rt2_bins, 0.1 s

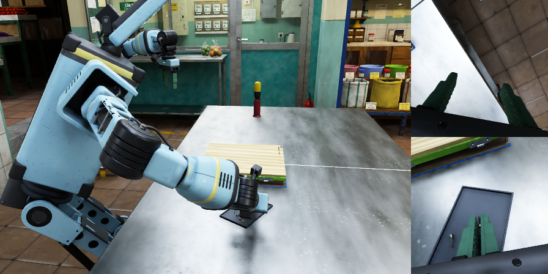R 449 -427 19, 44 63 -64, 82 -57 0, 6. L 399 302 267, 0 0 -100, -28 96 0, 66. Base. Camera 37 -1216 563, 31 89 -34, 94 -34 -3

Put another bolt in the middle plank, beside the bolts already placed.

0 128 128 130 128 128 128 255 128 128 128 128 128 128 101 128 128 128
